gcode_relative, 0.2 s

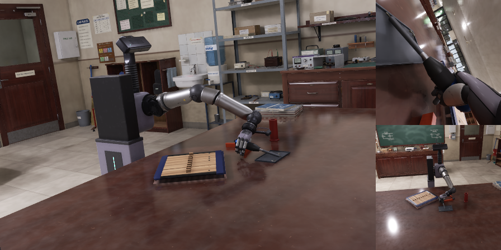R -29 -699 14, -37 17 -91, -91 -27 31, 0, tips 12 50 97, 17 40 99, 4 30 99, -9 38 95. Base. Camera -1496 -1586 526, 76 61 -20, 60 -79 -11

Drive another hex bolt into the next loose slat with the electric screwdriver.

G91 G1 X0.2 Y0.0 Z0.9
